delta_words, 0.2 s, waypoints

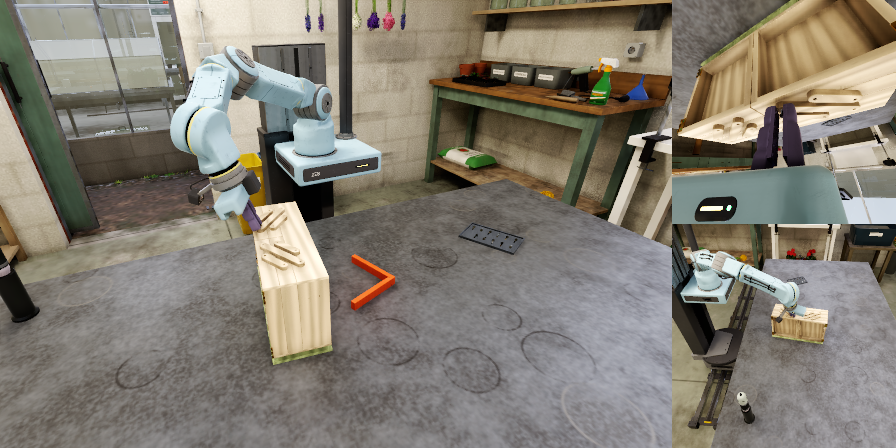R -167 330 623, 35 94 3, -2 -2 100, 6. Base. Camera 521, -1 48 88, 100 2 0

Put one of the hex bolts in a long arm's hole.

R right 1 down 2 away 1 cw 9 close 1 B500500500
